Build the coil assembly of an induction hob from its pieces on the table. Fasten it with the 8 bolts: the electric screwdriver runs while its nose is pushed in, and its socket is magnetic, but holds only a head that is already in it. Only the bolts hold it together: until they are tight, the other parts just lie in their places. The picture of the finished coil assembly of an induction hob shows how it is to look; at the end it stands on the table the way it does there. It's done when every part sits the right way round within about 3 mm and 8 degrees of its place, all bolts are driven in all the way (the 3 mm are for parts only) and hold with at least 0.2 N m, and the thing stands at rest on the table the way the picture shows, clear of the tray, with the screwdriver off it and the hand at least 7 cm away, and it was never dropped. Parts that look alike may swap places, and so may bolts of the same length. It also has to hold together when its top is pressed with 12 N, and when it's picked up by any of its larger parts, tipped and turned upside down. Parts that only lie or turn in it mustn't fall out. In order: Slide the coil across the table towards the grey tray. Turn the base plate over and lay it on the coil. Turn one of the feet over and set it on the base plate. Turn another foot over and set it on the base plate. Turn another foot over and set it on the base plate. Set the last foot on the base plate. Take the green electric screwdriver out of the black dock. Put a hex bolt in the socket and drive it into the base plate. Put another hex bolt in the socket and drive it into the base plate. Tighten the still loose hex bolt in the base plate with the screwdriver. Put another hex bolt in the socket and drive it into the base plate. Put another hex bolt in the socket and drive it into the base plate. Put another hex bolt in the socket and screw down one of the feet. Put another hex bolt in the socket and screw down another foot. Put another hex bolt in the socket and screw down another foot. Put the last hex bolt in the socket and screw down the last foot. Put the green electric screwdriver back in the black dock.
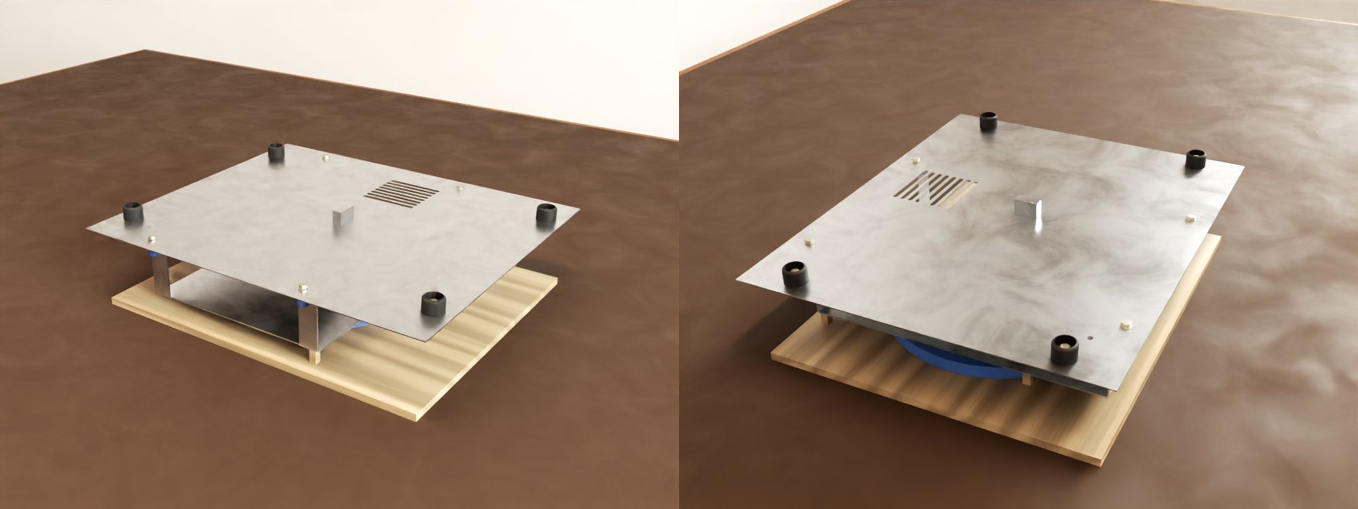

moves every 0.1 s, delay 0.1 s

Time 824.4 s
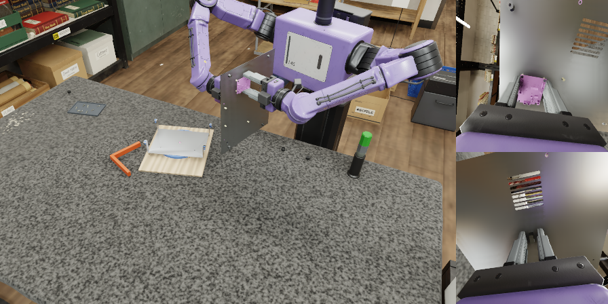C541 R521663500573499432500400501023e480614606 L519642497427499569500600501048e635607466

R501500500500500500476
hold
hold
hold
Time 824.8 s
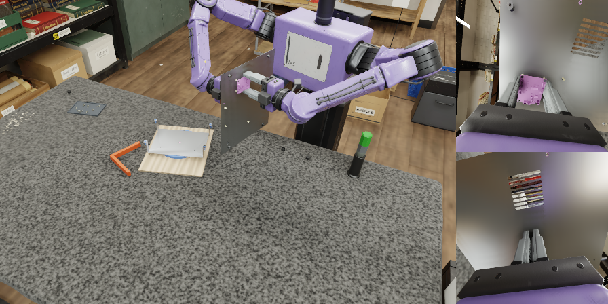C541 R521663500573499432500400501008e480614605 L519642497427499569500600501048e635607466

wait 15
L500499501500500500514
hold
hold
hold
L501500500
hold
hold
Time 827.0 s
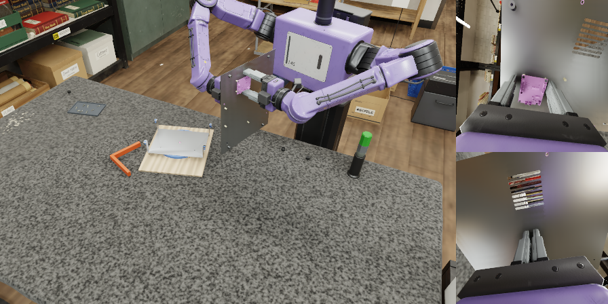C541 R521663500573500432500400500008e480614605 L519642497427499569500600501062e635607466

L504500498
R500498501 L508500493
R497498504 L515500487
R493499508e501498507 L521500482
R486499515 L526500478e522502501
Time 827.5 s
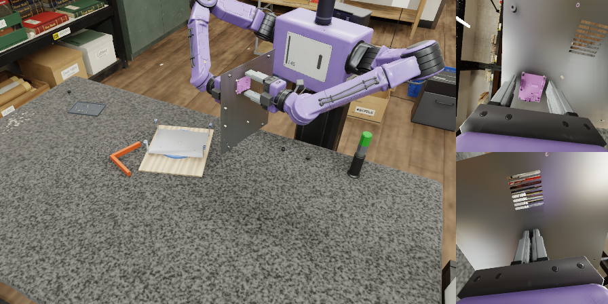C541 R521663500573500432500400501008e480614606 L521642495427499569500600501062e637607466

R480499521 L530500475
R478499524504498500500 L530499474
R480501524509494501500 L527500476
R482502524515490502500 L526504481497505497500
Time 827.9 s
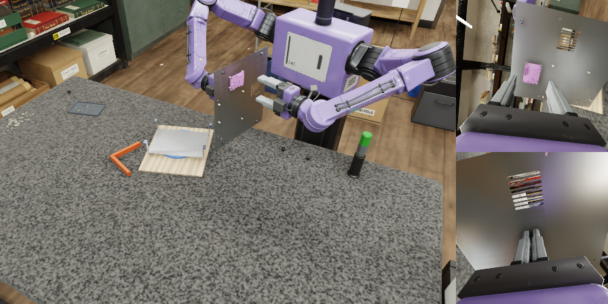C541 R516663505573500432500400500008e480613611 L530642487427499568500600501062e646608466

R482503526519487503500 L528511485493511494500
R480504529522487504500 L535520487488518489500
R479504532524487505500 L543527486485523486500
R478504532525490506500 L550530483481524482500
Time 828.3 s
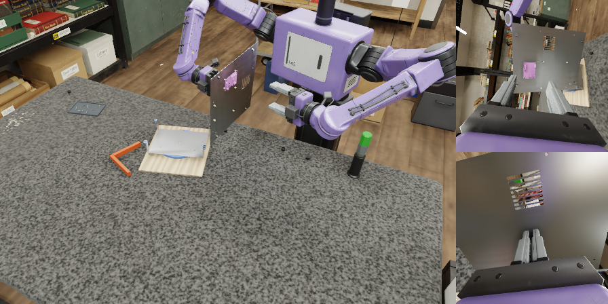C541 R508664516581516444505403478008e483607612 L541645480435508575505600494062e649608467

R479504530525494508500e515477494 L553531480477522478500e487481509
R479504528525497510500 L552530478473517476500
R479503528525498512500 L549529478470512474500
R478503528525500512500 L546529479469507475500
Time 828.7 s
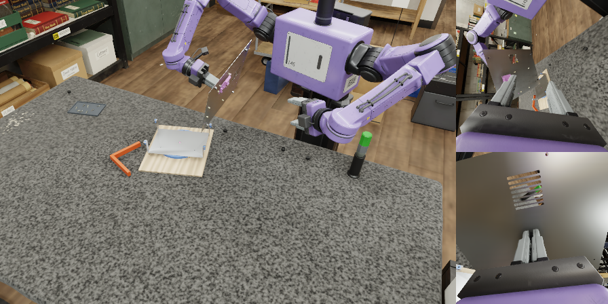C541 R501666526583539460516415450008e488599610 L558656473461541583523591466062e646603469

R478503527525503513500 L545528479467502475500
R478503525524506514500 L542527478467497477500
R479503523522509515500 L540524478466492480500
R481502520518509514500 L534520480469490484500
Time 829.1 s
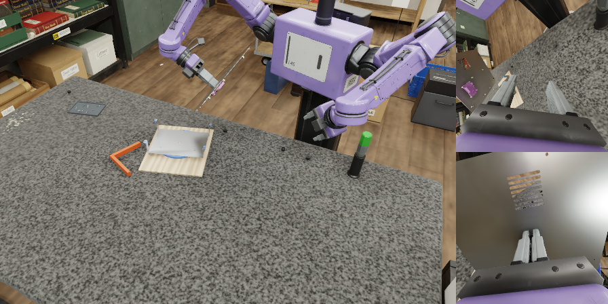C541 R494668535576558473525434429008e495591608 L572665466479573565542567438062e646591478

R484501517515508512500 L527515483474490488500
R486500514512507511500 L521512487479491491500e491476533
R487501513512507510500 L518511488481491492500e465469546
R485502516513509512500 L520511487480491491500e443467559
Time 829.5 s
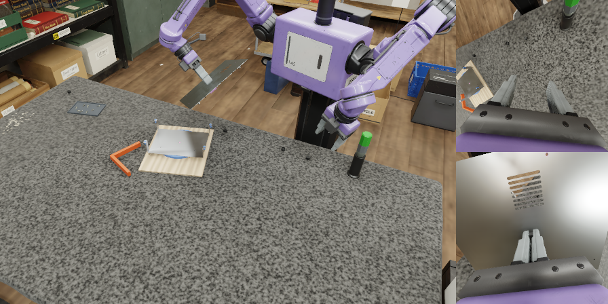C541 R487669542561577481525458413008e502585606 L584672459490594531561531427062e647582490

R483502520515512514500 L520510486479490491500e436474560
R480501522515515517500 L517507488482492493500e451486546
R481500522514517518500 L513505490487494495500
R482499519511518518500 L509503493493497497500
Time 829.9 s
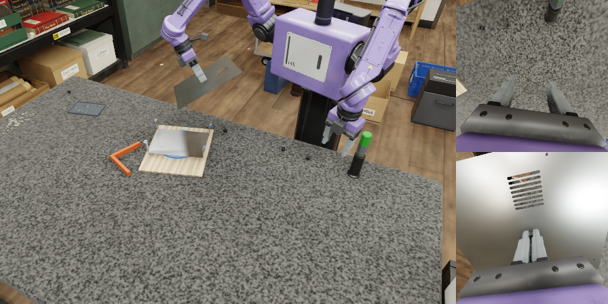C541 R481670549546588488517478404008e511580603 L590676455497600507571507430062e628573509

R482499518510519518500
R480499518509519518500
R480499519509519517500
R482499518507517516500
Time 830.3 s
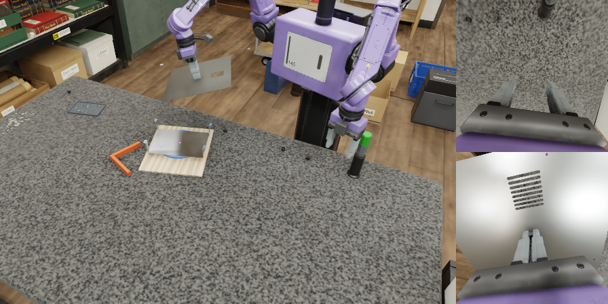C541 R474671555522597493497493400008e522575599 L592677453500600501573501431062e624572512

R485499515506515514500
R489499511505511511500
R493498508504508508500
R496498505
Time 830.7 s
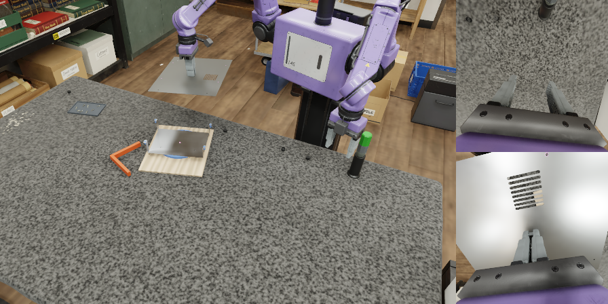C541 R468671561504600498478499402008e531574594 L592677453500600501573501431062e624572512

R498498502501502502500
R500498501
hold
hold
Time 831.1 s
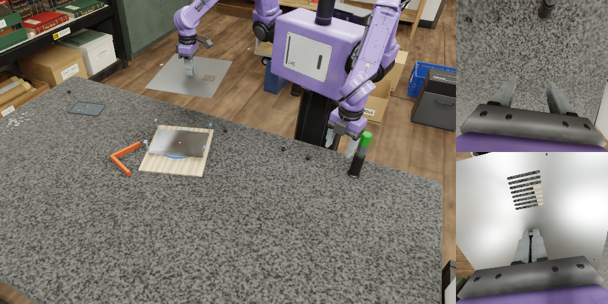C541 R467671562500600500475500403008e533574593 L592677453500600501573501431062e624572512

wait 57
B500500499
R500498502 L498500501 B500500494
R499498507500501500500 L494500501500501500500 B500500486
R498498514500503500500 L487500502500503500500 B500500476
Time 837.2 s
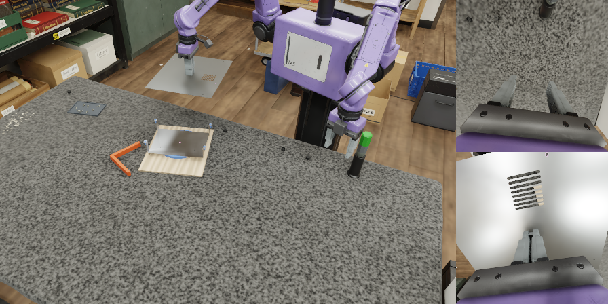C541 R467671563500600500474500403008e533574593 L590677453500600501572501431062e624572512

R497499520500504500500 L482499503500504500500 B500500468
R498499523500505500500 L479499504499505500500 B500500460
R499498523500505500500 L479499504499504500500 B500500452
R500497522500505500500 L480500505500505500500 B500500445
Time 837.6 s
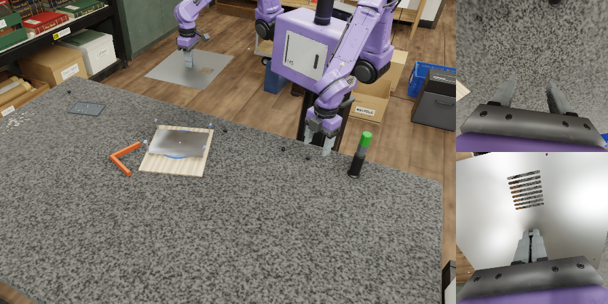C541 R465671583500600500460500408008e534573601 L572677456500600501561501421062e616573510

R501497521500504500500e505498504 L481500506500504501500 B500500438
R502498520500504500500 L483500507500504501500 B500500432
R503498518500504500500 L484500507500504500500 B500500426
R504498516500504501500 L486499507500504500500 B500500422
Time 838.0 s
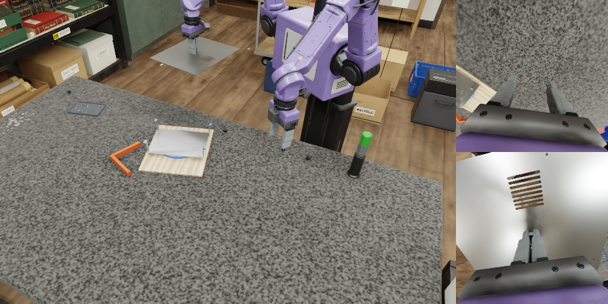C541 R469671614500600500440501420008e539573614 L543677467500600501542501409062e600574509

R504498514500503501500 L489499507500503500500 B500500418
R505498512500502500500 L491499506500502501500 B500500415
R505498510500502500500e502500499 L493500506500502500500 B500500413
R505498508 L495500505500502500500 B500500411
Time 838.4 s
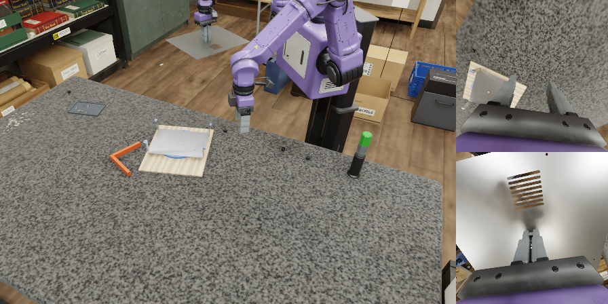C541 R481671649500600500421500439008e549572629 L514677487500600501516501401062e580574512

R504498505 L496500504 B500500410
R503498503500501500500 L498499502 B500500411
B500500413
R501498499 L502499499 B500500415
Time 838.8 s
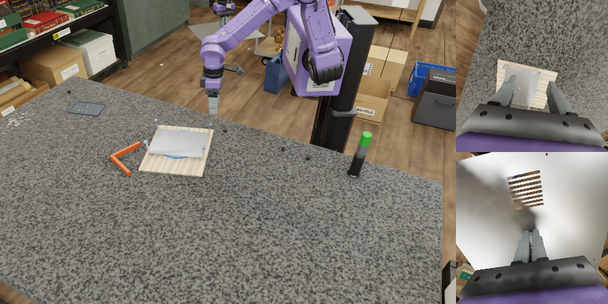C541 R500671676500600500409500458008e562572640 L493677511501600501493501400062e562575521

R499497497500499500500 L503500497 B500500417
R496497495 L503500494500499500500 B500500421
R494498494500498500500 L503500492 B500500426
R492498493501498500500 L504500490500498500500 B500500432
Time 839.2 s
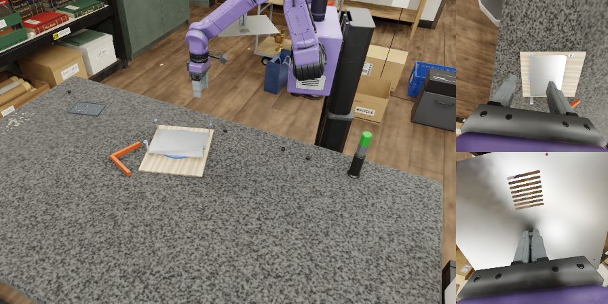C541 R526671699500600500401500483008e576572648 L478677540501600500467501405062e549575532

R489498492501497500500 L505500488501497500500 B500500438
R487497491501497500500 L505500485501496500500 B500500445
R486497491500496500500 L504500483500496500500 B500500452
R485498490500496500500 L504500482500496500500 B500500459
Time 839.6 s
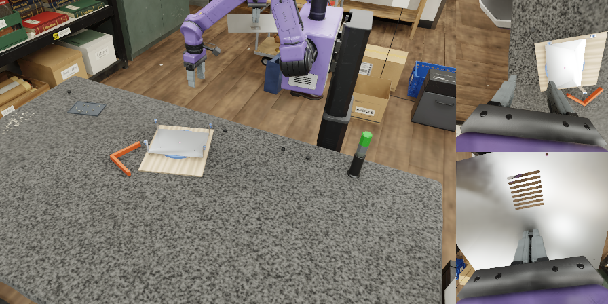C541 R541671708501600500400501496008e586573651 L474677557501600501456501410062e541574541

R483498491500496501500 L504500481500496500500 B500500467
R481498490500496501500 L505500480500496500500 B500500476
R480498490500496501500 L504500478500496500500 B500500486
R479498488500495500500 L505500477500495500500 B501500494
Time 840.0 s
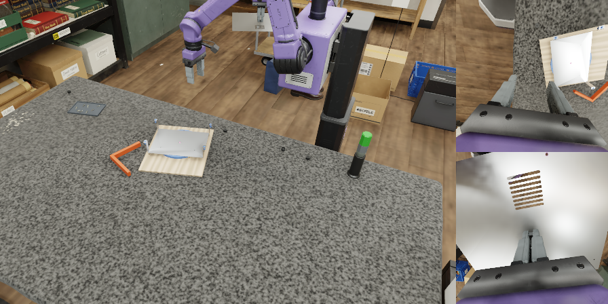C541 R547671711500600500400500500008e591573653 L473677563501600500452501412062e538573545

R479498489500495500500 L504500478500495500500 B506500499
R483498491500496500500 L504500482500496500500 B517500500
R488498495 L501500488 B530500500
R491500499500499500500 L498501495 B542500500
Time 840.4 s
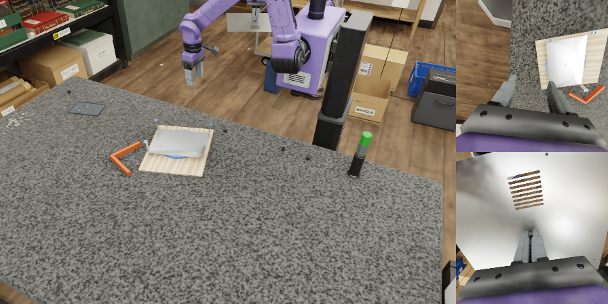C541 R538670709500600500400500496008e586574654 L471676558500600501456501410062e537572544

R493500500 L497502499 B552500500
B560500500
L500501499500499500500 B566500499
R500498500 L500500499 B569500499
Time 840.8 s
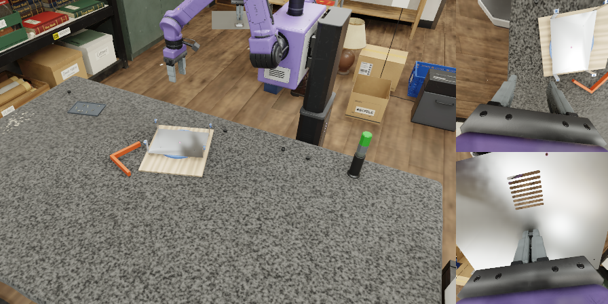C541 R517671718500600500400500495008e568574662 L451677567501600501456501410062e520572552

R501499501 L500500501 B569500499
L499500501 B566500499
B561500499
B554500499
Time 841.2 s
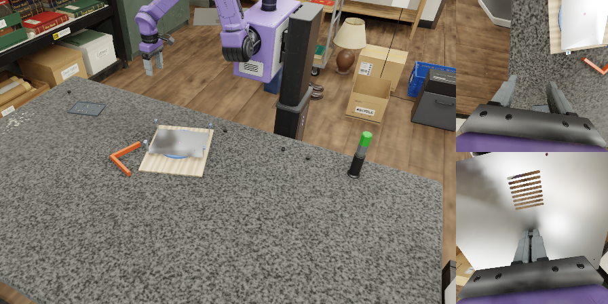C541 R492671731500600500400500496008e543574674 L426677580501600501457501410062e495572564

B545500500
R501496498 L503499498 B533500500
B520500500
hold
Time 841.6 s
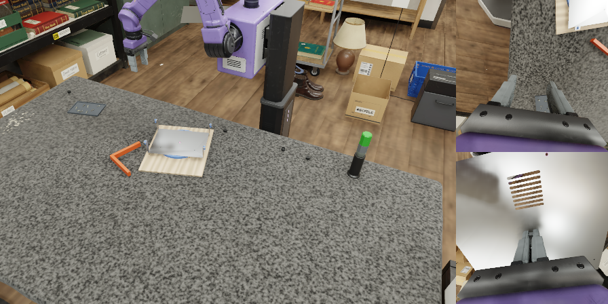C541 R477671739501600500400501496008e526574683 L410677587501600501456501410062e478572573

B502500500
B501500500
R501498499 B503500500
B504500500
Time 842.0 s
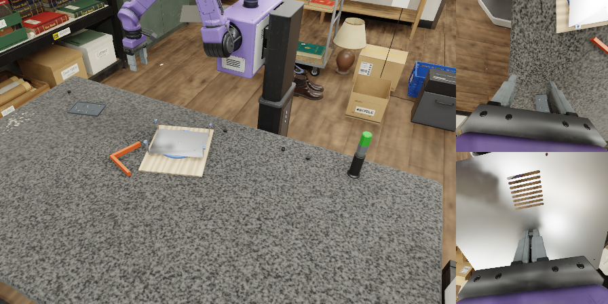C541 R477671739500600500400500496008e524574684 L410677587500600501456501410062e476572574

B505500500
B506500500
B506500500
B507500500
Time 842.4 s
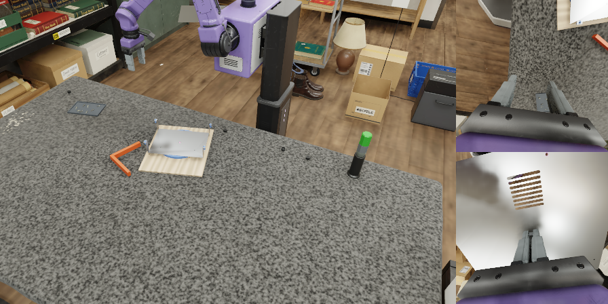C541 R475671740500600500400500496008e523574685 L408677588501600501456501410062e474572574

B508500500
B510500500
B510500500
B511500500
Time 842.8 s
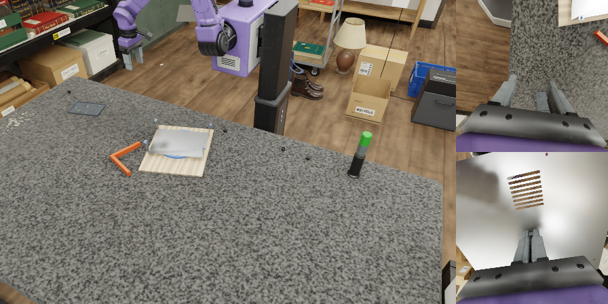C541 R471671741500600500400500496008e520574686 L405677590501600501456501410062e471572576

B511500499
B511500499
B511500500
B511500500
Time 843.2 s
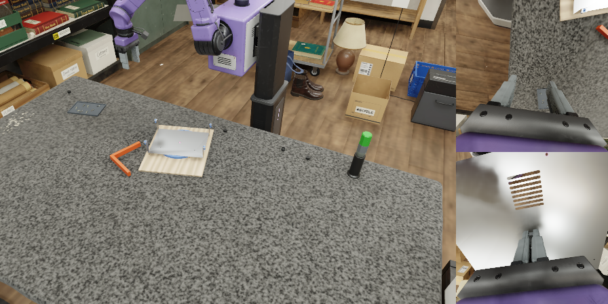C541 R468671743500600500400500496008e516574688 L401677592501600501456501410062e467572578

B512500500
B512500500
B511500500
B510500500
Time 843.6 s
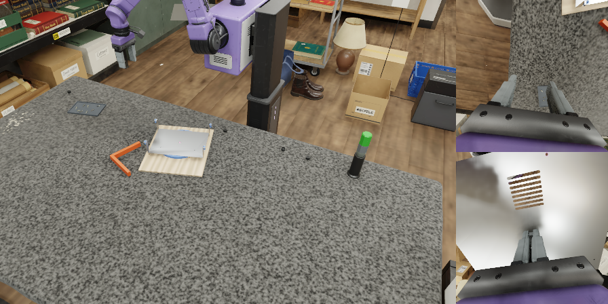C541 R463671745500600500400500496008e512574690 L396677594501600501456501410062e463572580

B510500500
B510500500
B510500500
B509500500
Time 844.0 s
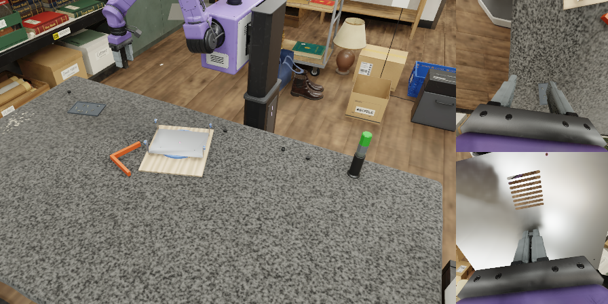C541 R460671747500600500400500496008e508574692 L393677596501600501456501410062e459572582

B508500500
B506500500
B506500500
B505500500
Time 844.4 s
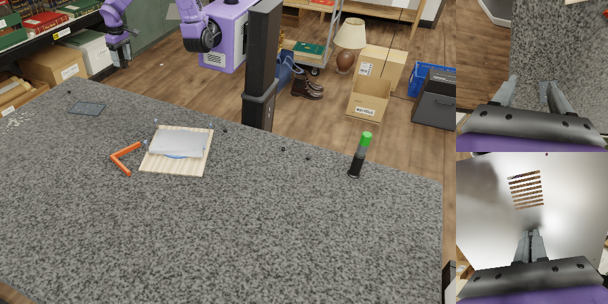C541 R457671749500600500400500496008e505574693 L390677598501600501456501410062e457572583

B504500500
B502500500
B502500500
hold
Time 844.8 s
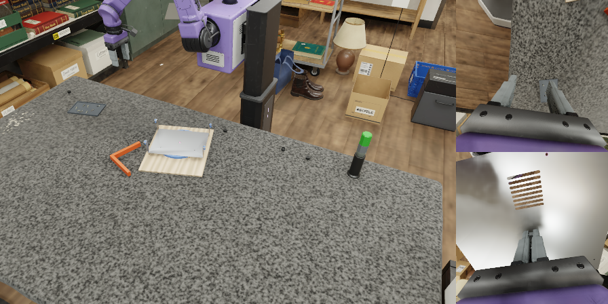C541 R455671749500600500400500496008e504574694 L389677598501600501456501410062e455572584

hold
hold
hold
hold
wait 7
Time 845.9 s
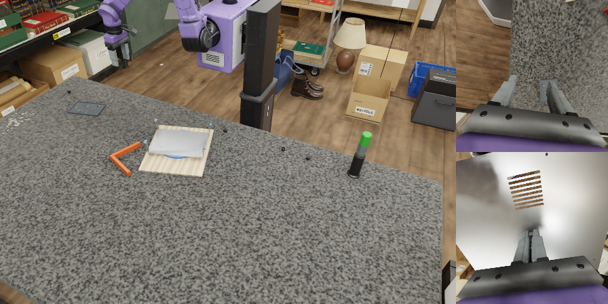C541 R455671749500600500400500496008e503574694 L389677598501600501456501410062e455572584

R500500499
hold
hold
R501498500
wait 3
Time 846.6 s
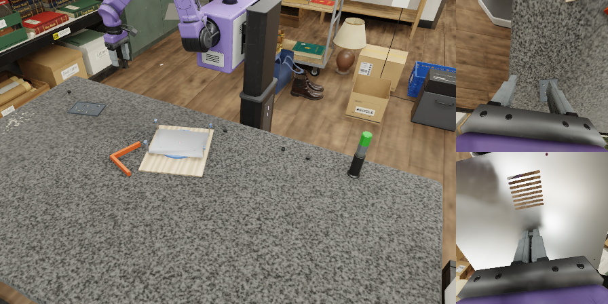C541 R456672749500600500400500496008e503574694 L389677598501600501456501410062e455572584

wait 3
R500500499
hold
hold
R501498500
hold
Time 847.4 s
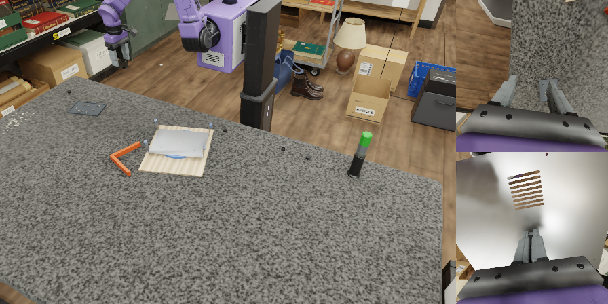C541 R456672749500600500400500496008e503574694 L389677598501600501456501410062e455572584

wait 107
R501498500 L500500500 B500500498
R502498500 L500500502 B500500497
R502498501
hold
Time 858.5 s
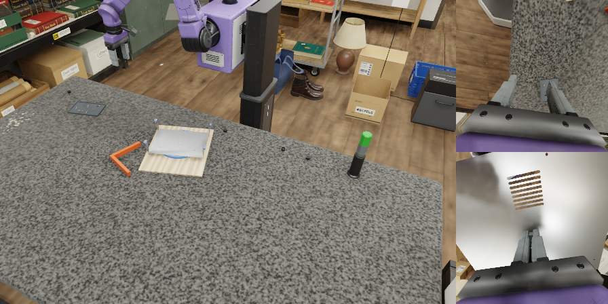C541 R456672750500600500400500496008e503574695 L388677599501600501456501410062e455572584

R500498499 L500500499
R499498498 L500500498
R498497498 L501500497
hold
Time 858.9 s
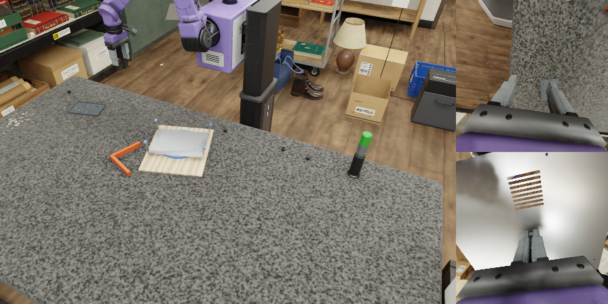C541 R457672750500600500400500496008e504574695 L388677599501600501456501410062e454572585

hold
hold
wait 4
R500500500
hold
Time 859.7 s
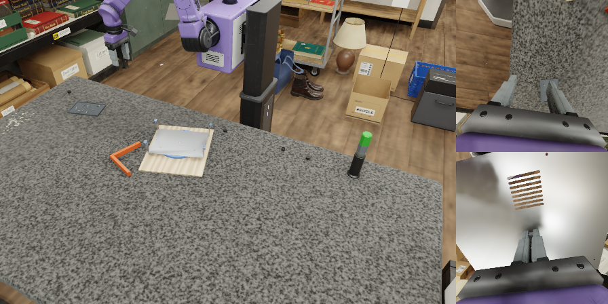C541 R456672750500600500400500496008e503574695 L389677599501600501456501410062e455572584

hold
hold
R501497499
hold
hold
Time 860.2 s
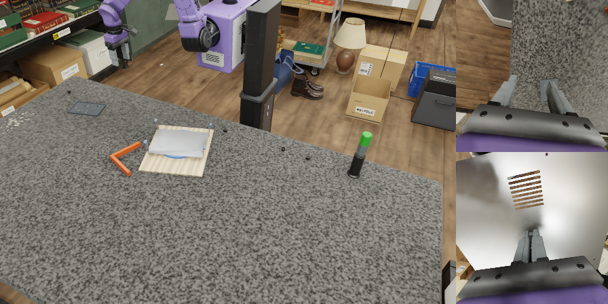C541 R456672750500600500400500496008e503575695 L389677599501600501456501410062e455572584

hold
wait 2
R500500499
hold
hold
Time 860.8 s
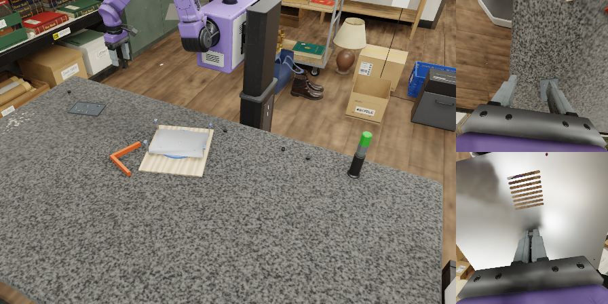C541 R456672750500600500400500496008e503574695 L389677599501600501456501410062e455572584

hold
hold
R501497500
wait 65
L500500500500500500532
